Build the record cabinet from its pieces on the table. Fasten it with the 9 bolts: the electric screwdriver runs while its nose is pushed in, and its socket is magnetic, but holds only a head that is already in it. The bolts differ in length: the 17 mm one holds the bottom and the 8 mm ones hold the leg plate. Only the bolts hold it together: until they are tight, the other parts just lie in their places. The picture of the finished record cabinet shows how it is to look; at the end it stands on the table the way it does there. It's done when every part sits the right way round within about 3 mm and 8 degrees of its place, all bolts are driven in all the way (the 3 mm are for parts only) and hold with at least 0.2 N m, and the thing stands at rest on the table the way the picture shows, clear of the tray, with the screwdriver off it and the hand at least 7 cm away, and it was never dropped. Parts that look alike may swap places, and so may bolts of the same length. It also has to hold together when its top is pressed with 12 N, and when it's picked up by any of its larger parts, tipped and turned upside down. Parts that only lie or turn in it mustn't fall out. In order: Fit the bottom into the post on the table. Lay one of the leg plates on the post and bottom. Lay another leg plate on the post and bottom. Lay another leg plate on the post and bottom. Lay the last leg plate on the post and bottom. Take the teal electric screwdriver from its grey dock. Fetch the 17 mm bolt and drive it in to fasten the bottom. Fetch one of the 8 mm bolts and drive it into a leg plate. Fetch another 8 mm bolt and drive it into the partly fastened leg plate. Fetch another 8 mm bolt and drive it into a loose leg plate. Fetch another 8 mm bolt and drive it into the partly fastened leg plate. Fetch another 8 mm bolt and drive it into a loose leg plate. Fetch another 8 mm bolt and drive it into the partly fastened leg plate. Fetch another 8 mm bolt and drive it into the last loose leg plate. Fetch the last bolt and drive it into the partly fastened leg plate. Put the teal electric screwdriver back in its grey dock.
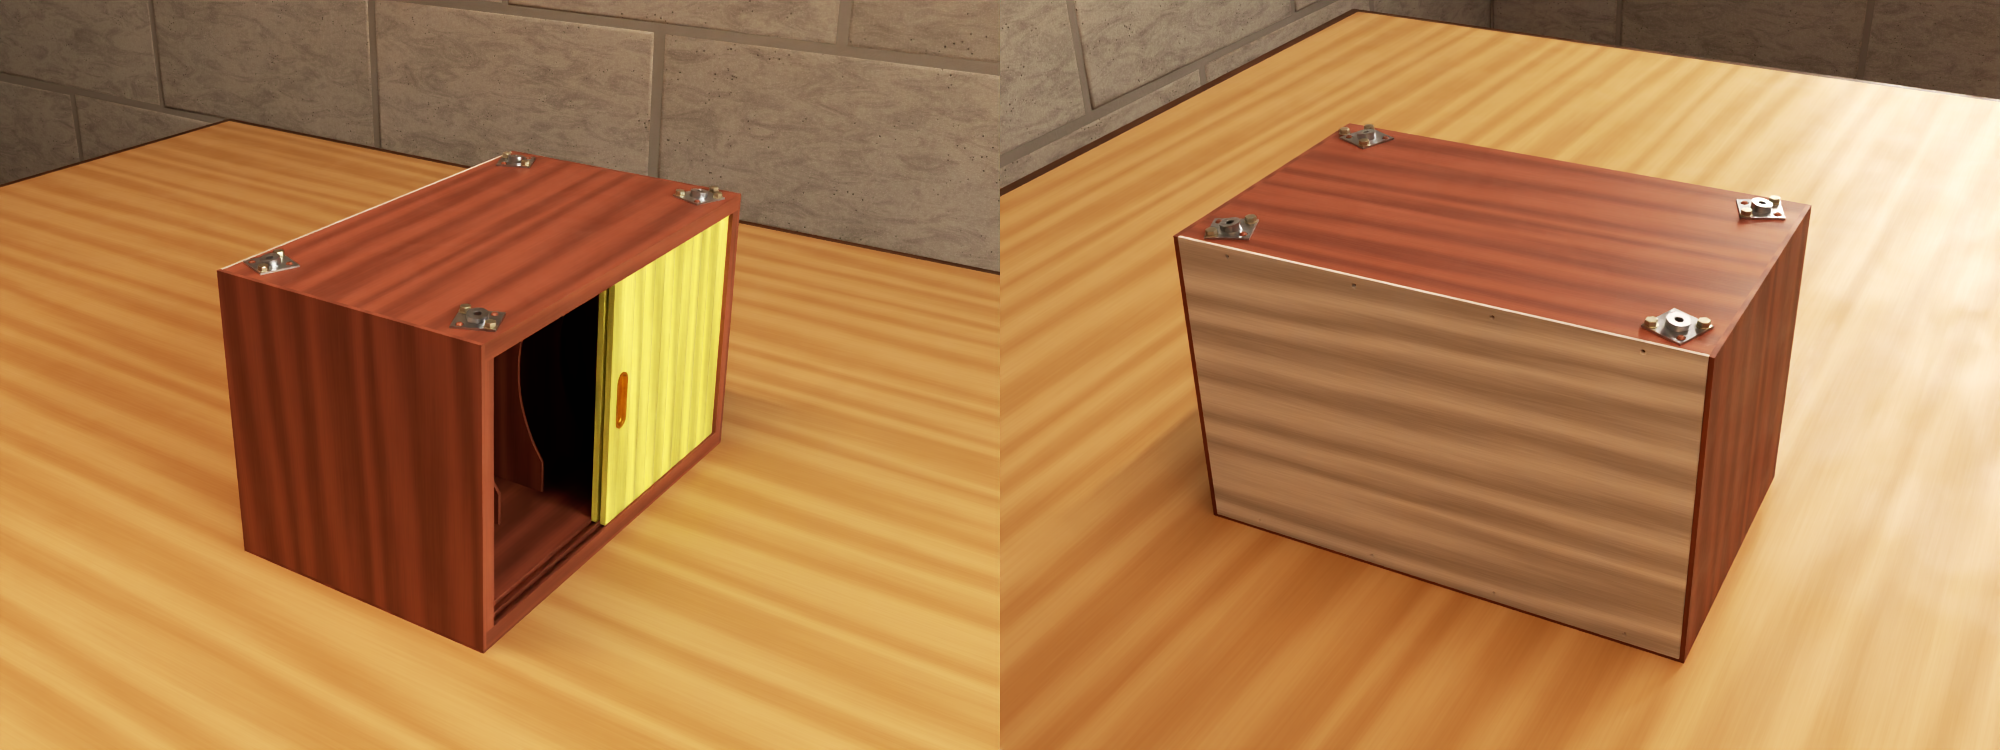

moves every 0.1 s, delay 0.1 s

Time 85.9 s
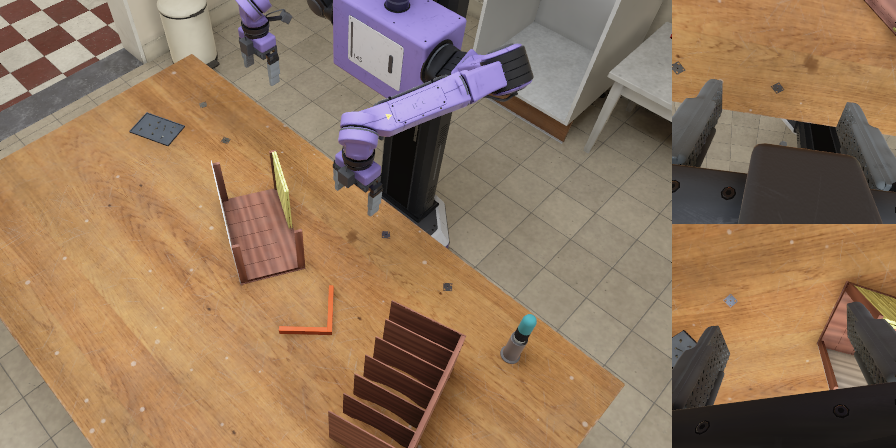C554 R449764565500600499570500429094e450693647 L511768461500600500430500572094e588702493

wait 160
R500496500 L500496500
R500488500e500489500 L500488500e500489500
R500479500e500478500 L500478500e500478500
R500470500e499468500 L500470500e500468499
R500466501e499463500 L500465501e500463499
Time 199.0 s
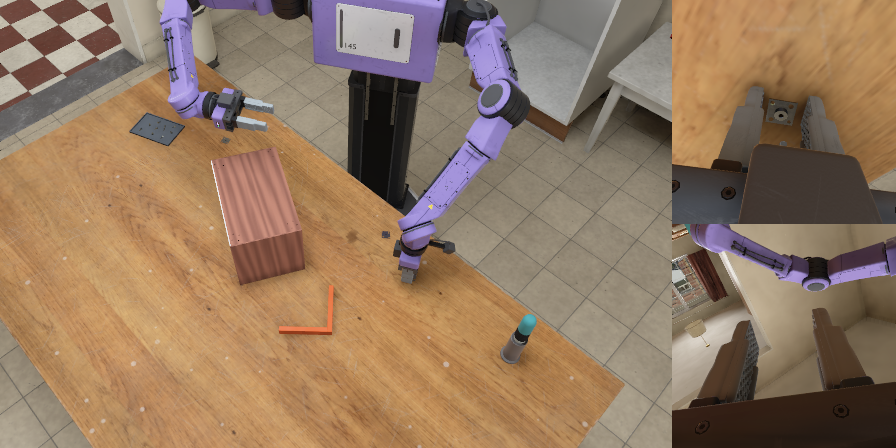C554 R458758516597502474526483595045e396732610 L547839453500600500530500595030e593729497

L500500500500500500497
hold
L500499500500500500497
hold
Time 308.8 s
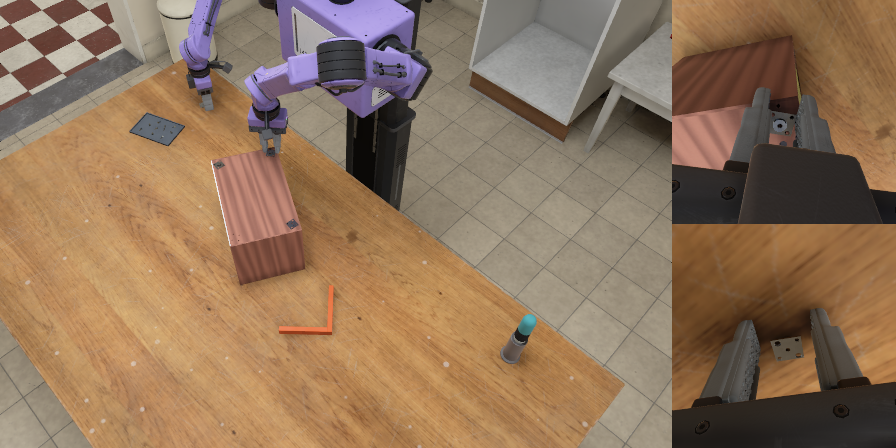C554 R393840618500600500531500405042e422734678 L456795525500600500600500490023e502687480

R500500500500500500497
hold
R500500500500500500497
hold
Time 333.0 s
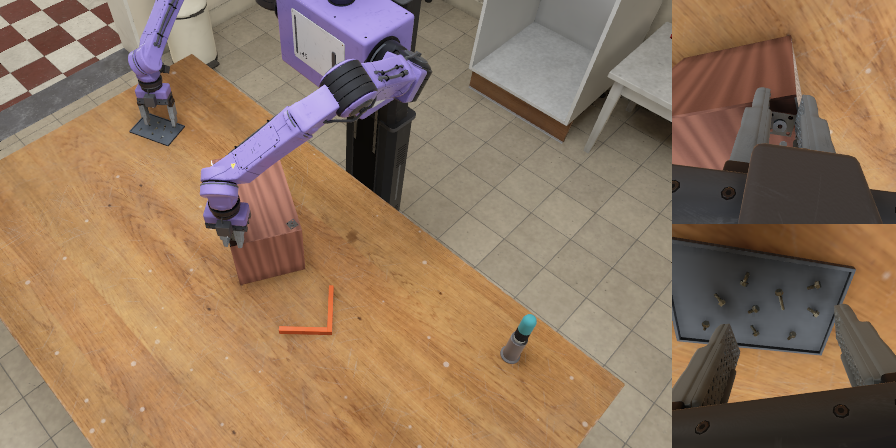C554 R361832587500599486600499493075e398733657 L438795448500600500401500511023e506695471

R500503499499500501497
R500501500500500500497
R500500500500500500497
R500500500500500500497
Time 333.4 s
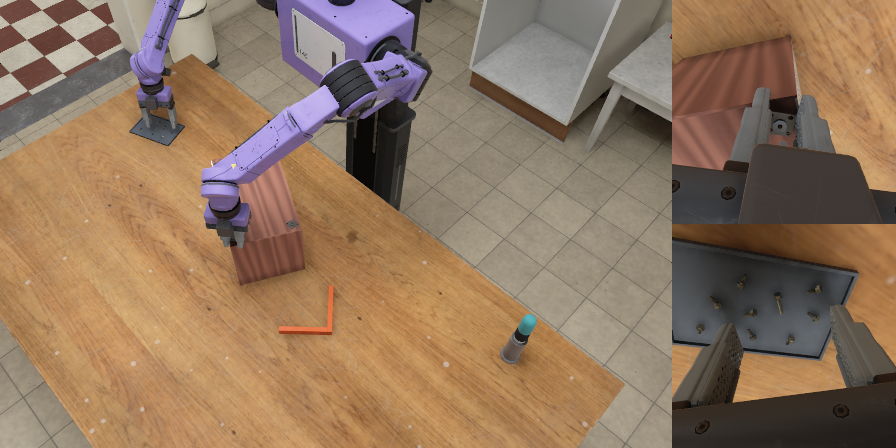C554 R361834587499599485600500494069e398733656 L438795448499600500401499511023e505695471

R500500500500500500497
R500500500500500500497
R500500500500500500497
R500500500500500500497
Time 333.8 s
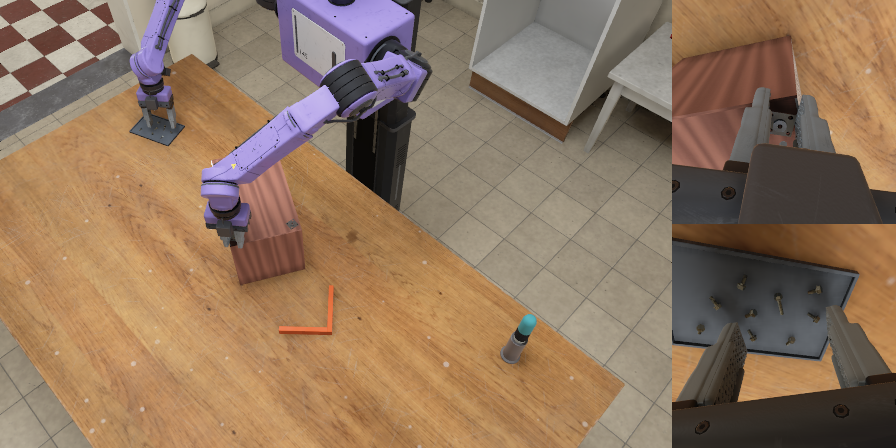C554 R361834587499599485600500494063e398733656 L438795448499600500401499511023e506695471

R500499500500500500497
R500499500500500500497
R500499499500500500497
R500500499500500500497
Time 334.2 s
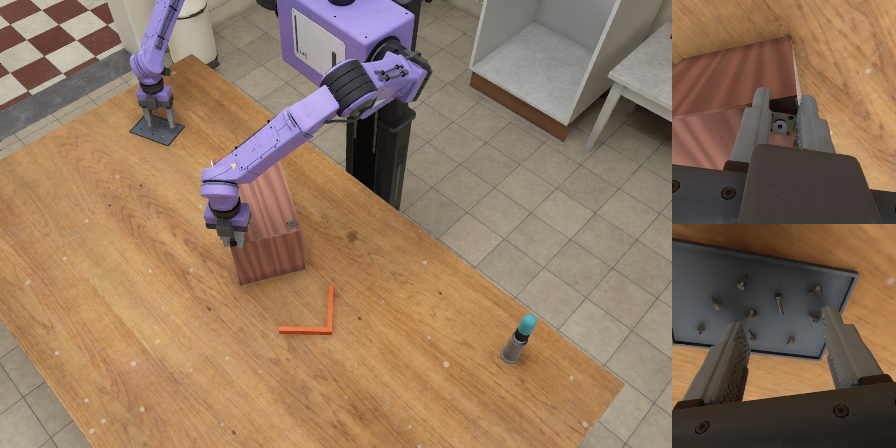C554 R361833587499599485600500494057e398733656 L438795448499600500401499511023e506695471

R500500499500500500497
R500500500500500500497
R500500500500500500497
R500500500500500500497
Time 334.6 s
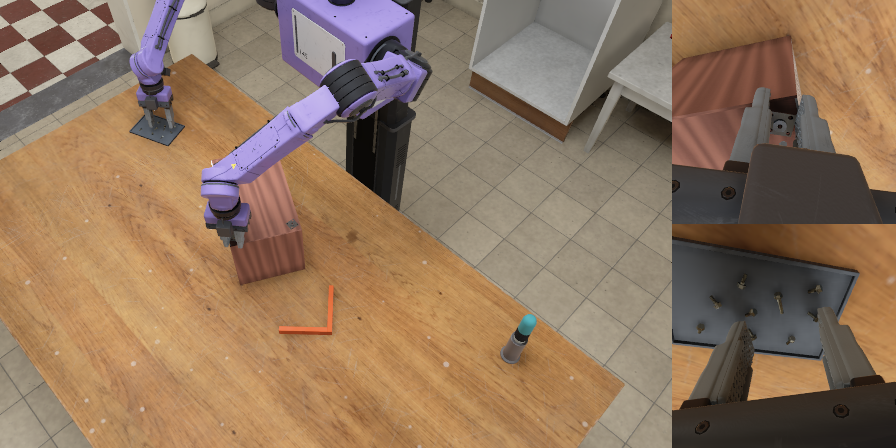C554 R361834587499599485600500494051e398733656 L438795448499600500401499511023e506695471

R500500500500500500497
R500500500500500500497
R500500500500500500497
R500500500500500500497
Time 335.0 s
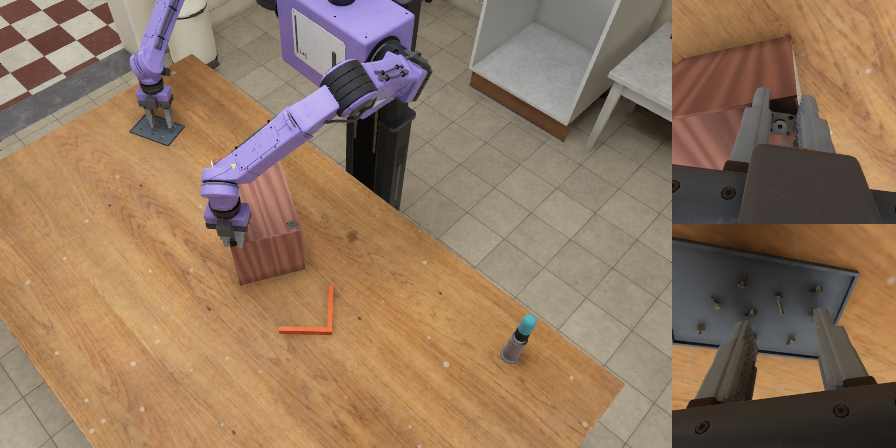C554 R361834587499599485600500494045e398733656 L438795448499600500401499511023e506695471

R500501500500500500497
R500504499500501500497 L501500500
R500508499500501500497
R500511499500501500497
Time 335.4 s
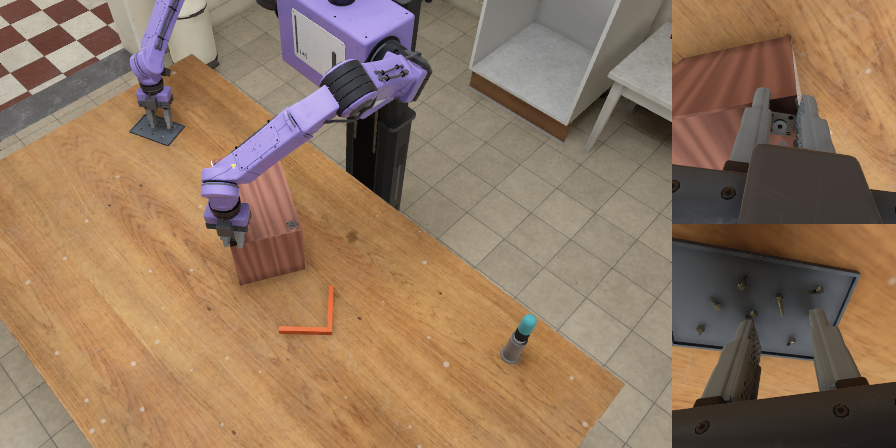C554 R361835587499599485600500493039e397733655 L438795449499600500401499511023e506695471

R500512500500501500497
R500510500500501500497
R500507501500500500497 L500501500
R500503500500500500497
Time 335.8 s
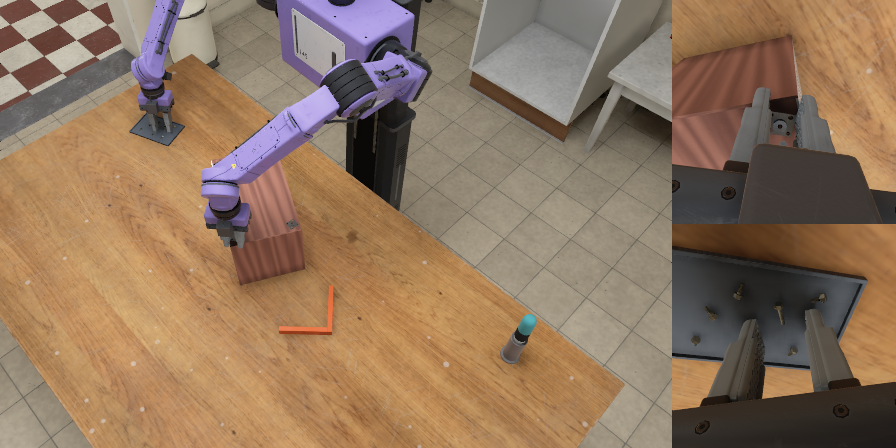C554 R361838587499599485600500492033e396733653 L438795449500600500401500511023e506695471

R501503501500500500497
R500503500500500500497 L500501500500500499500
R500503500500500500497
R500502500500500499497
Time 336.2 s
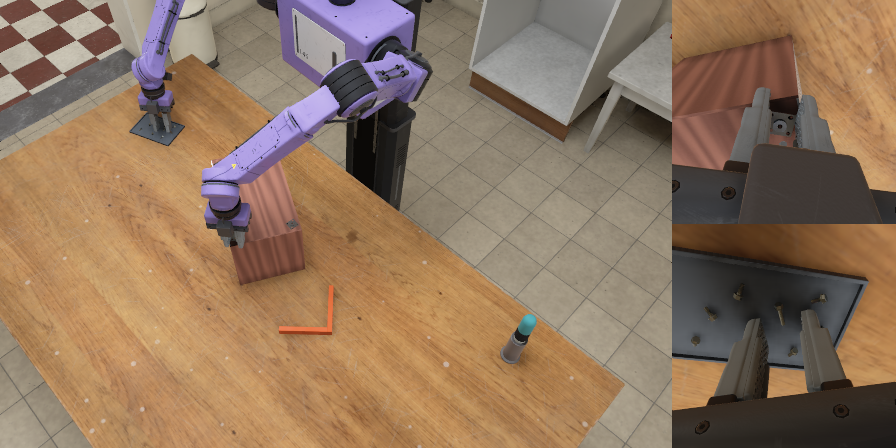C554 R361838587498599485600501492027e396733653 L438795449500600500401500511023e505695471

R501502501500500499497
R501502501500500499497
R501502500500500500497
R500502500500500500497
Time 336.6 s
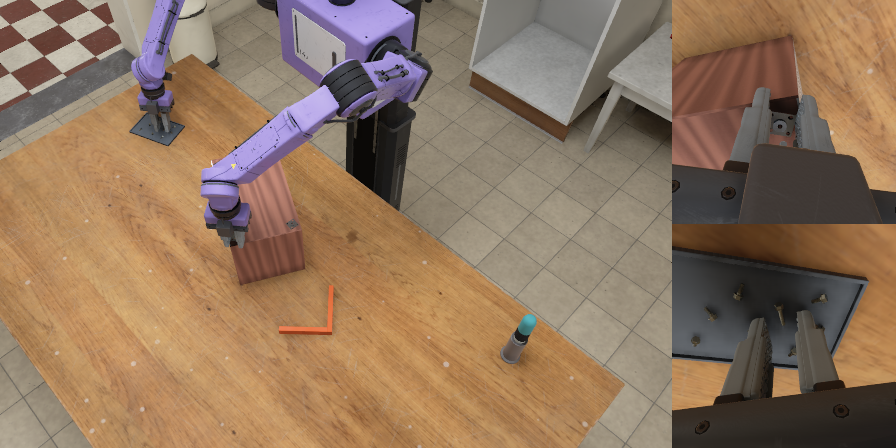C554 R361838587499599485600500492021e396733653 L438795449500600500401500511023e505695471

R500502500500500499497
R500502500500500499497
R500500500500500500497 L500500500
R501499500500500500497 L500499501
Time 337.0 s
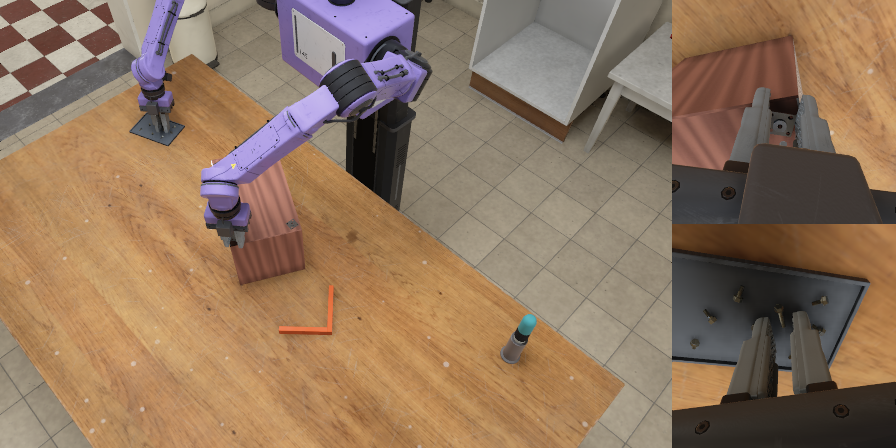C554 R361839587499599485600500492015e396734653 L438795449500600500401500511023e505695471

R500499500500500500497 L499499501
R500500500500500500497 L499500501
R500500500500500500497
L500502500
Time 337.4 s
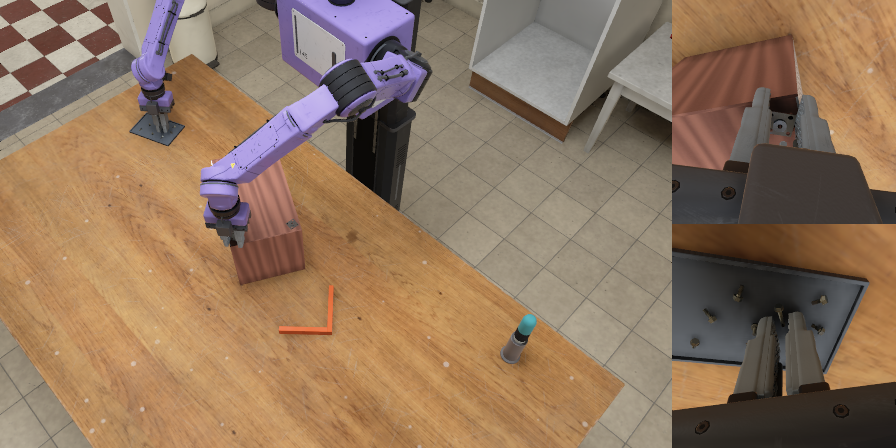C554 R361838587499599485600500492008e396733653 L438795449500600500401500511023e505695472

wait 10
R499501500
hold
R500502500
hold
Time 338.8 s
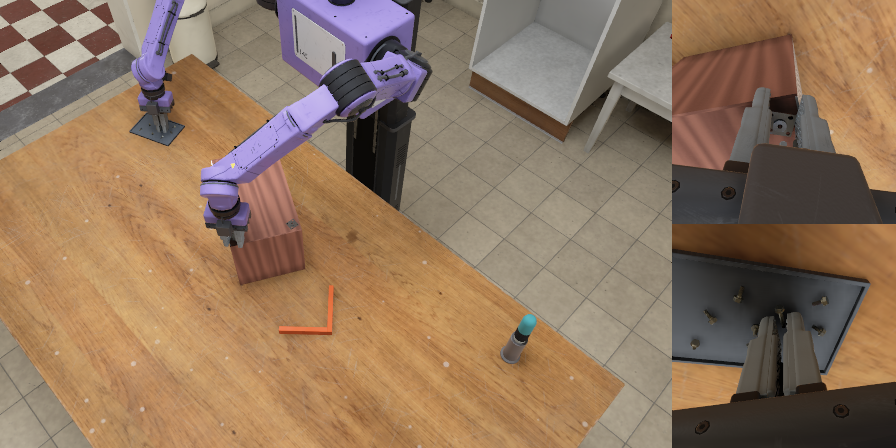C554 R361839587499599485600500492008e396733653 L438795449500600500401500511023e505695471

R500502500
hold
hold
L500500500
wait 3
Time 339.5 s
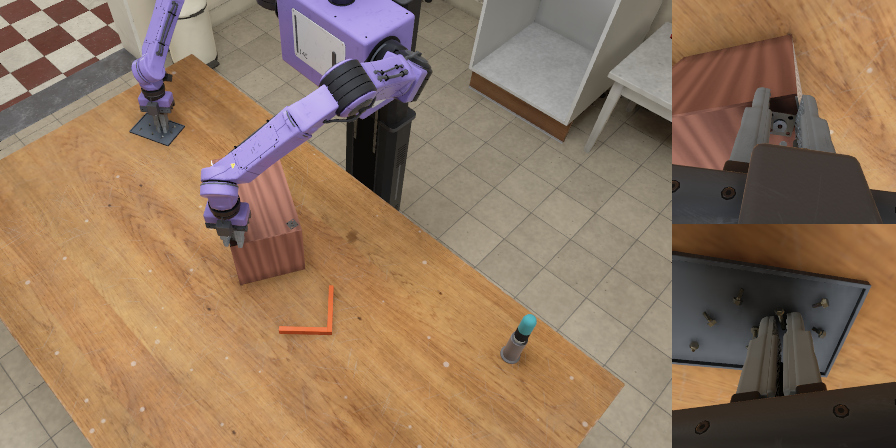C554 R361839587499599485600500492008e396734652 L438795449500600500401500511023e505695472

hold
hold
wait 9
L500500500500500500510
hold
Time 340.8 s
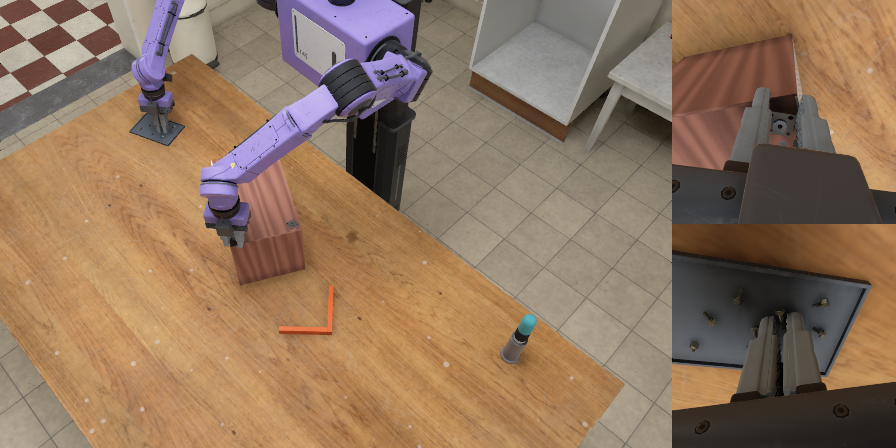C554 R361839587499599485600500492008e395734652 L438795449500600500401500511033e505695472

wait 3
L500498500
L500494500500500500523
L500487500
L500482500
